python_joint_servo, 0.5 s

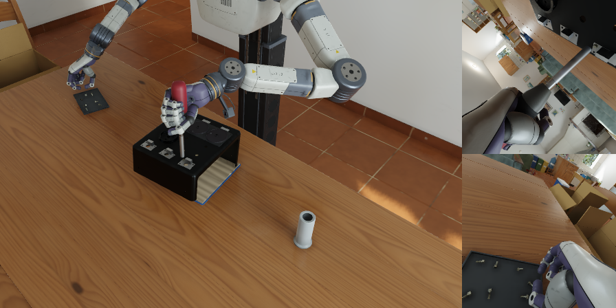R joints 4 58 -26 110 17 -62 80, 501 -380 786, 12 14 -98, 82 -57 2, 3, tips 18 33 106, 18 60 108, 6 43 74, -10 40 66, -21 39 60. L joints 25 58 -33 118 0 -39 -35, 633 321 1042, 87 50 -4, -48 85 19, 0, tips 35 -57 106, 20 -35 74, 6 -35 74, -9 -30 72, -21 -28 70. Torso joints 705. Base. Camera 1078 919 1611, -55 -50 -66, -67 74 0
right.servo_j([0.076, 1.006, -0.456, 1.919, 0.305, -1.089, 1.396])
right.gripper.move(0.003)
right.move_thumb(0.018, 0.033, 0.106)
right.move_index(0.018, 0.060, 0.108)
right.move_middle(0.006, 0.043, 0.074)
right.move_ring(-0.010, 0.040, 0.066)
right.move_little(-0.021, 0.039, 0.060)
left.servo_j([0.435, 1.005, -0.569, 2.057, -0.006, -0.685, -0.614])
left.gripper.move(0.000)
left.move_thumb(0.035, -0.057, 0.106)
left.move_index(0.020, -0.035, 0.074)
left.move_middle(0.006, -0.035, 0.074)
left.move_ring(-0.009, -0.030, 0.072)
left.move_little(-0.021, -0.028, 0.070)
torso.move(0.705)
base.move(0.000, 0.000, 0.000)

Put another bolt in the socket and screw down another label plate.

right.servo_j([0.091, 0.898, -0.440, 1.953, 0.194, -1.393, 1.624])
right.move_index(0.019, 0.060, 0.108)
right.move_little(-0.021, 0.039, 0.059)
left.servo_j([0.441, 1.009, -0.572, 2.061, 0.008, -0.692, -0.617])
left.move_thumb(0.034, -0.071, 0.099)
left.move_index(0.021, -0.043, 0.054)
left.move_middle(0.006, -0.043, 0.050)
left.move_ring(-0.010, -0.041, 0.047)
left.move_little(-0.022, -0.041, 0.044)
